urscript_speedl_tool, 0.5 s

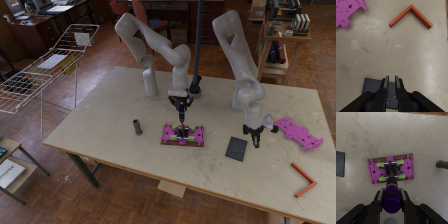R 17 709 762, 0 100 0, -97 0 26, 32. L 385 820 585, 27 96 -10, -29 -2 -96, 13. Camera 1712, -6 69 72, 100 8 0

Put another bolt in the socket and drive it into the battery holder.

speedl(in_tool([0.000, 0.000, 0.000, 0.00, 0.00, 0.00]), a=5) # right
rq_move(210) # right
speedl(in_tool([-0.120, -0.097, -0.007, 0.21, -0.35, -1.15]), a=5) # left
rq_move(216) # left
